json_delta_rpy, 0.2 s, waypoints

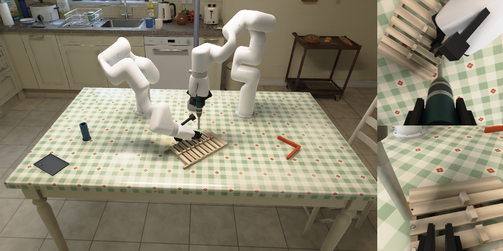R 366 16 47, -41 76 -50, 88 48 0, 11. L 322 25 227, 0 2 -100, -27 -96 -1, 34. Camera 1507 12 891, -82 -3 -57, -4 100 1

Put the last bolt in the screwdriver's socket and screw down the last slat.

{"right": {"position": {"x": 2.1, "y": -2.9, "z": 14.0}, "rotation": {"roll": -0.1, "pitch": -0.1, "yaw": -0.1}}, "left": {"position": {"x": -1.0, "y": -0.1, "z": 6.0}, "rotation": {"roll": 0.1, "pitch": 0.1, "yaw": 0.0}, "grip": 0.00}}
